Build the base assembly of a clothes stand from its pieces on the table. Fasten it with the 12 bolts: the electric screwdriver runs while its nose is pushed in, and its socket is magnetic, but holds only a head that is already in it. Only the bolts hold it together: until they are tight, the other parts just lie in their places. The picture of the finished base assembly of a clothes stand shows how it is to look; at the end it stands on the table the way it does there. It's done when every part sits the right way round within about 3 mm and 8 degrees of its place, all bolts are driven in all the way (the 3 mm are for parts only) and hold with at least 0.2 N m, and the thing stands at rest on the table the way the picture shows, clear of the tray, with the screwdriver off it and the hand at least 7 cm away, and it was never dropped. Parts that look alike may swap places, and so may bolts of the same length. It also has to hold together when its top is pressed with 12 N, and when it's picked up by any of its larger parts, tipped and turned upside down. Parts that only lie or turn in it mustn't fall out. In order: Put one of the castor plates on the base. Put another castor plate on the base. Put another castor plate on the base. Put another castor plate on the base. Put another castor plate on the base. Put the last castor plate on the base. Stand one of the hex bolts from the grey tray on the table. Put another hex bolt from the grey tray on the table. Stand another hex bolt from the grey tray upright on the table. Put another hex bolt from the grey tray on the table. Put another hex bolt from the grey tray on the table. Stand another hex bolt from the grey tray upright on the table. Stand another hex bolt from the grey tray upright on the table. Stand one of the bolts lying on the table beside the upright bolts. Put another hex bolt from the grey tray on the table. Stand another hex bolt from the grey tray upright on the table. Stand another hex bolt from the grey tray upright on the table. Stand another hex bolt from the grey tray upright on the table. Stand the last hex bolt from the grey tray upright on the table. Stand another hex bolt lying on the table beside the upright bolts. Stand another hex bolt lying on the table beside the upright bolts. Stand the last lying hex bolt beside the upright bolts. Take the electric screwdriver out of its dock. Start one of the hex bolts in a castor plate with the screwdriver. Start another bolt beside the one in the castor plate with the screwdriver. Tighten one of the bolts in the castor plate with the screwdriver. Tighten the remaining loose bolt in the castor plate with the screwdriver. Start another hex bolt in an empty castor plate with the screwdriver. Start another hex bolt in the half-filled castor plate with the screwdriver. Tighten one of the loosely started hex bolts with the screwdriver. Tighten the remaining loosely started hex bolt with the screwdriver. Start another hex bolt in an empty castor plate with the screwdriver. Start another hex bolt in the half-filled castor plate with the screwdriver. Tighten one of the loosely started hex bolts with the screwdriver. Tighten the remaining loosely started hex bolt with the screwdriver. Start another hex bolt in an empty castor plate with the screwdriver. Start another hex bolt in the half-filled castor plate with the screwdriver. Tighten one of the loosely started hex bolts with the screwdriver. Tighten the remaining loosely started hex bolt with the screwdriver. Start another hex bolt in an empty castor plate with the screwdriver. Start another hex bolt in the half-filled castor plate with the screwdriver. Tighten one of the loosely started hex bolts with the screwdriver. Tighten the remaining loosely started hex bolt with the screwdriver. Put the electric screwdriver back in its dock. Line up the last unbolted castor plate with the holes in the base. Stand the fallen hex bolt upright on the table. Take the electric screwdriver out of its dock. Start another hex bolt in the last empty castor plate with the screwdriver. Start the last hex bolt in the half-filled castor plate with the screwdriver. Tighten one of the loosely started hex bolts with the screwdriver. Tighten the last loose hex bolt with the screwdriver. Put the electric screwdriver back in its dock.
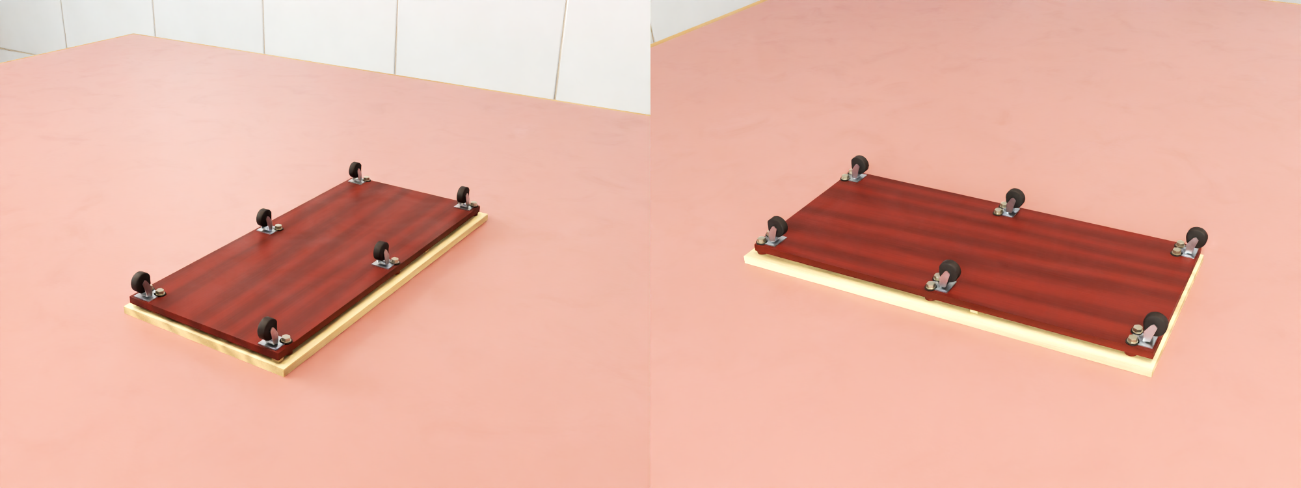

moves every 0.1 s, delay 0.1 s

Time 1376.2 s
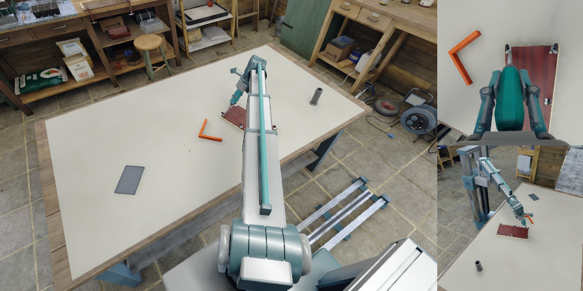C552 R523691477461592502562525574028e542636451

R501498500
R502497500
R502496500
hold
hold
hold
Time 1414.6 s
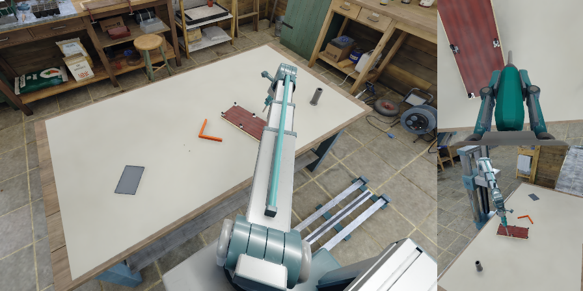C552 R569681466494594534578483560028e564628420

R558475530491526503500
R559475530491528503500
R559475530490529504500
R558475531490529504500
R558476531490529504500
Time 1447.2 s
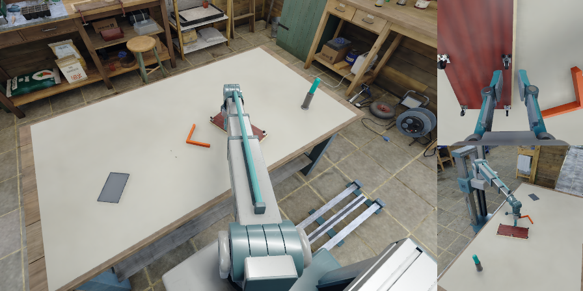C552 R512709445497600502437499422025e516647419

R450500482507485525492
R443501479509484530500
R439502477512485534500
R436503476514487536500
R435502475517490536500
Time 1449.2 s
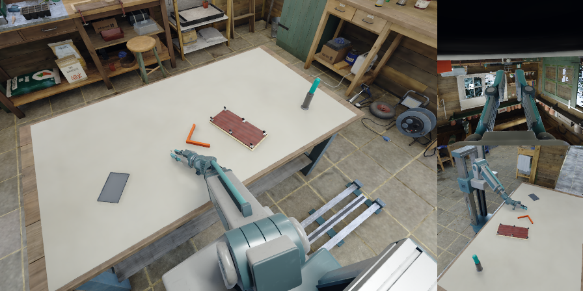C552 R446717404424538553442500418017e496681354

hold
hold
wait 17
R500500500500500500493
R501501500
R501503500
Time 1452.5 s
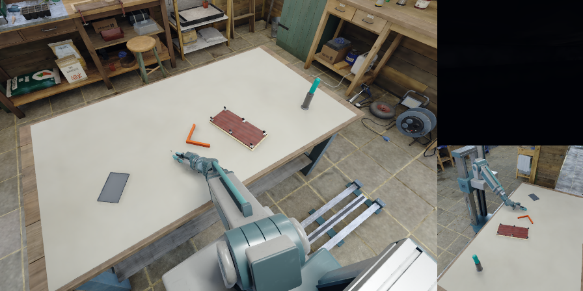C552 R447720404423538552444500417009e497684355

hold
R500501500
hold
R500502500
hold
R500500500
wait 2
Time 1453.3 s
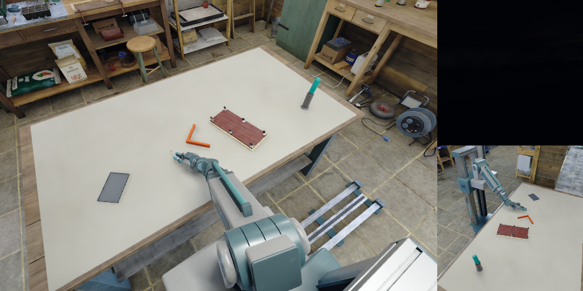C552 R447721404423537552444500417009e497685355

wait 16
R499500500
hold
hold
hold
hold
hold
hold
hold
hold
hold
hold
R500500500500500500491
hold
hold
hold
hold
hold
hold
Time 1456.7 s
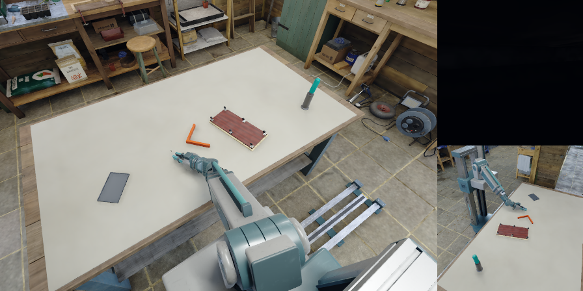C552 R447721404423538552444500417008e497685355

hold
hold
hold
hold
R500499500
R500497500
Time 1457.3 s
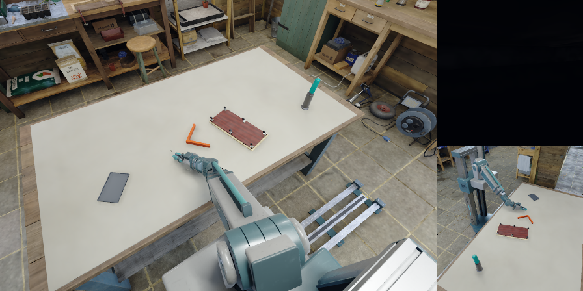C552 R447721404423538552444500417006e497685355

R500494500
R500491500
R500489500
R501487500
R501490500
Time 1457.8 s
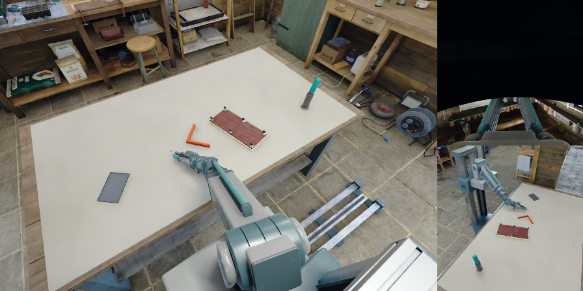C552 R447718404423538552444500417006e497683355

hold
hold
hold
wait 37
R499500500499499497500
R498500501496498492500
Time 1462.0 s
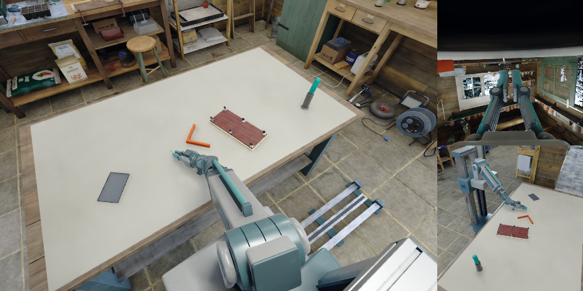C552 R447716404423538552444500417006e497680354

R497499502492497485500
R497499503490496480500
R498498504488495477500
R499498504487495474500
R499499504486495472500
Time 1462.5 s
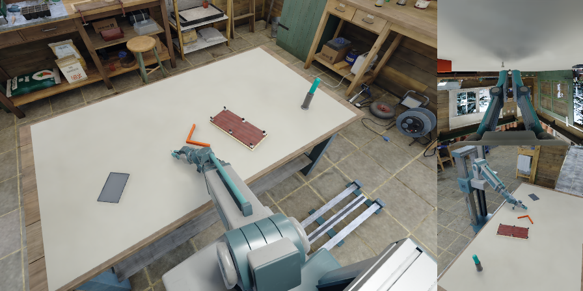C552 R446716404430556544448502415006e493672358

R499499504485494469500
R500499505483493466500
R501499505482493462500
R501499505481493461500
R501498505482494462500
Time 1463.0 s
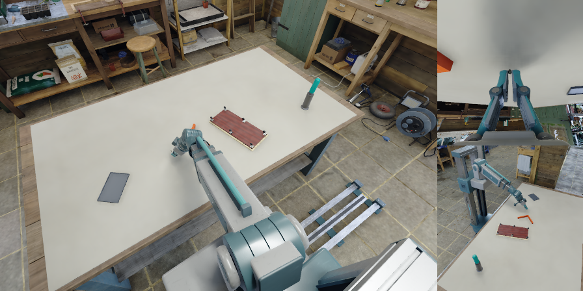C552 R445715406457587523458503409006e480658370

R500499505484494466500
R500500504486494470500
R501503502488495475500
R501505501490496481500
R501510500493497487500
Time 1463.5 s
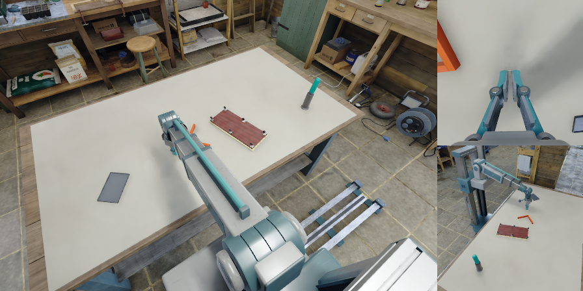C552 R446715407500600501467501406006e459653385

R501512500495498492500
hold
hold
R500502500500500500500
hold
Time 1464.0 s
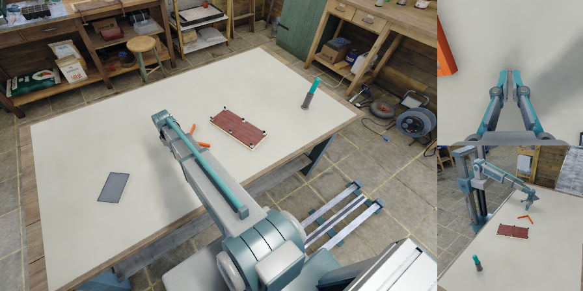C552 R446718407512599495469499405006e452656389

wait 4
R500501500
R500502500
R500503500
hold
R500502500
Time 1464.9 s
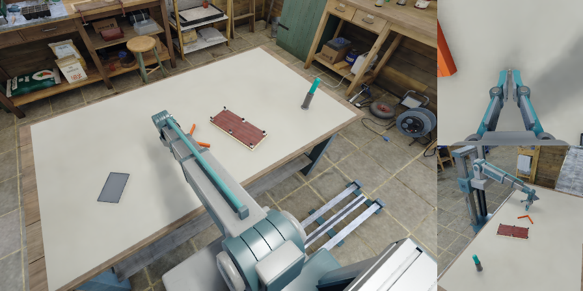C552 R446719407512599495469499405005e453656389

R500502500
hold
R500502500
R500502500
hold
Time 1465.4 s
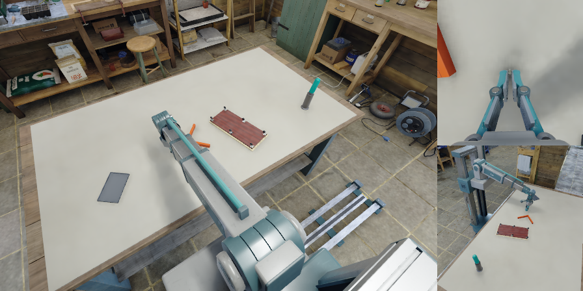C552 R446720407512599495469499405006e453657389

R500502499
R500500500
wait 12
R500500500500500500514
R500500500500500500509
hold
hold
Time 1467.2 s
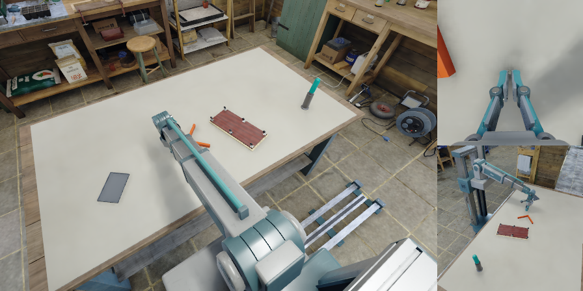C552 R446720407512599495469499405007e453657389

hold
hold
R500499500
R500497500
R500494500
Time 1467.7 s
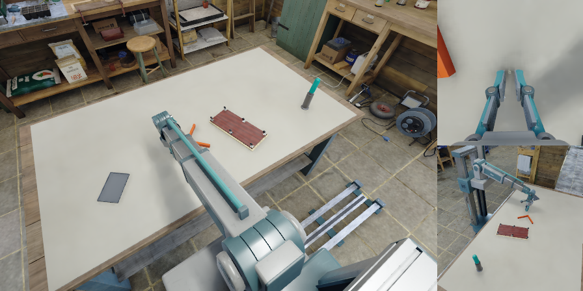C552 R446720408512599495469499405015e453657389

R500491500
R500487500500500500507
R500483500
R500479500500500500519
R500477500
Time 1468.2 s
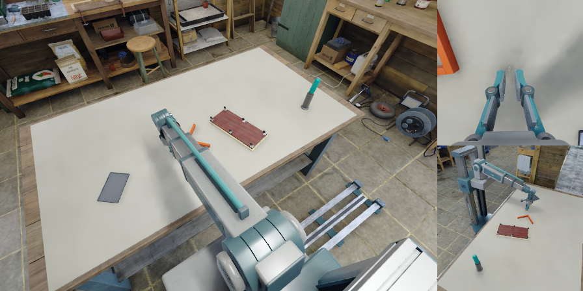C552 R446716407512599495469499405018e453654389

R499477500500500500508
R499479500
R499484500
hold
hold
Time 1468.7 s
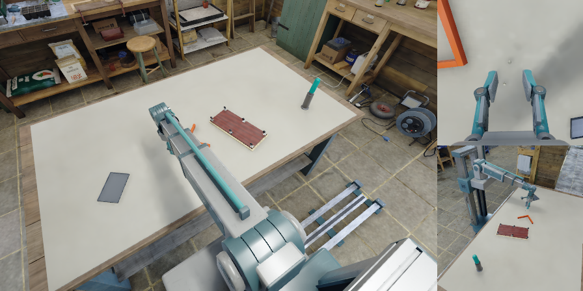C552 R446708408512599495469499405040e453647389

hold
R500499500
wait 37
R502499504500499500500
R507497513499497500500
R514494524499494501500
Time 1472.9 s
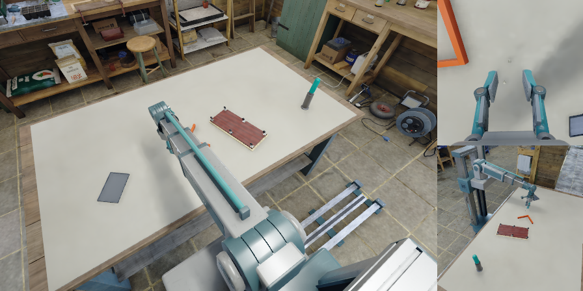C552 R446707408512599495469499405040e453646389

R523491536499490501500
R530488545498486501500
R535485551498483501500
R538485554498481502516
R541485554498479502500
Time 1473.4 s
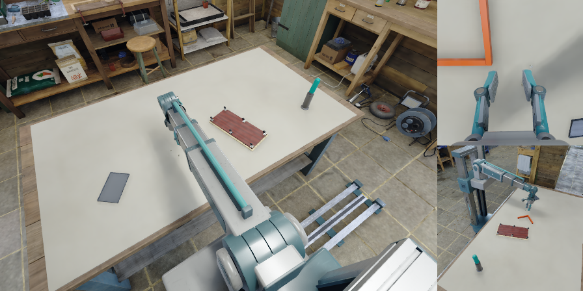C552 R454703421511599494482496402040e460643402

R544485553498478502500
R546485552498477502500
R548484551498476502500
R549485549498475503500
R551485547498474503500
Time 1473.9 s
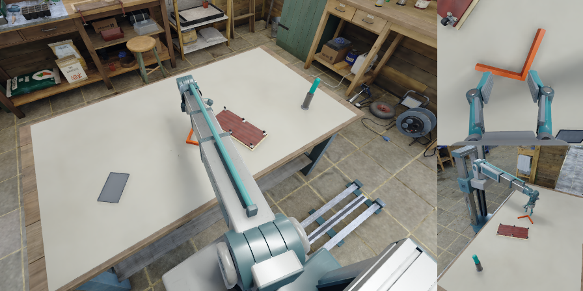C552 R471697442509599494512493401056e474638421

R552486546498474502500
R553485545499473502500
R554485544499473502500
R555485542499472503500
R557484540499472503500
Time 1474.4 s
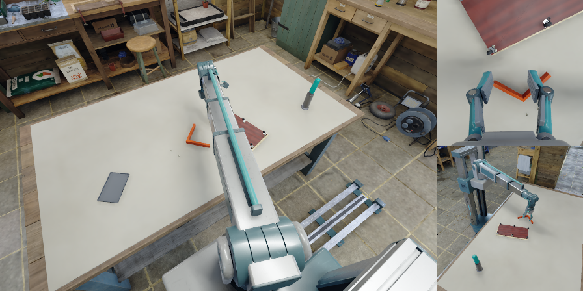C552 R491691460507600494546491412056e493633439

R559484538499471502500
R560484536499471502500
R561485534499471502500
R562485532499471502500
R563485530500471502500
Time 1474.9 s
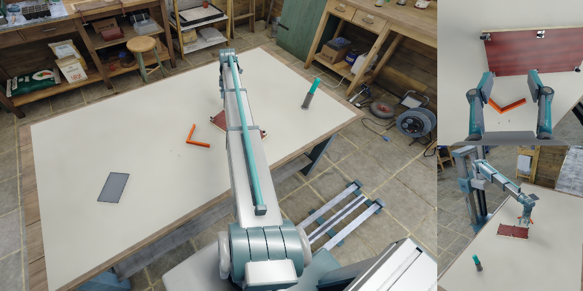C552 R514685475505600494577493436056e513627453

R564485528500471502500
R564485527500471502500
R565486525500470502500
R566486522500470502500
R567486519500471502500
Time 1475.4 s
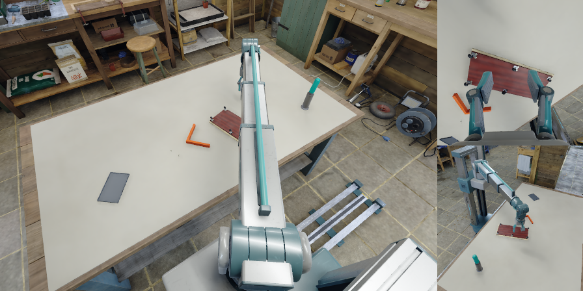C552 R539679486503600495596496471056e536622464

R568486517500472502500
R568485515501472502500
R568485514501472501500
R568486513501472501500
R569488512501473501500
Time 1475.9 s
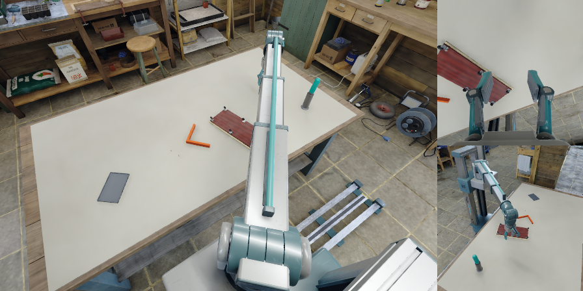C552 R566674493501600496600499510056e561617470

R570490510500474501500
R571490508501475501500
R570488506501476500500
R571487505501476500500
R571487505501477500500
